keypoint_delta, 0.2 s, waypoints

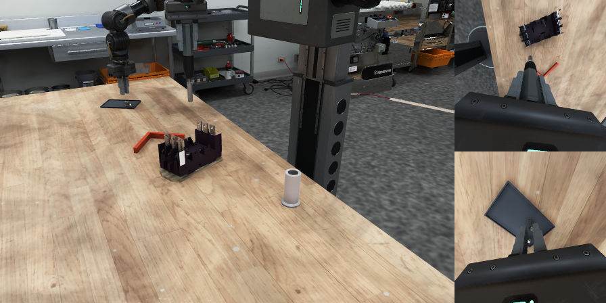R -442 484 1563, 0 100 0, 64 0 76, 12. L -114 207 1098, 0 100 0, -96 0 -28, 29. Base. Camera 540, 0 44 90, 100 1 0

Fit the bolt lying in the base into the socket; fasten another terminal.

R500484500500501500499501500 L501499500526500508471500492 B500500500
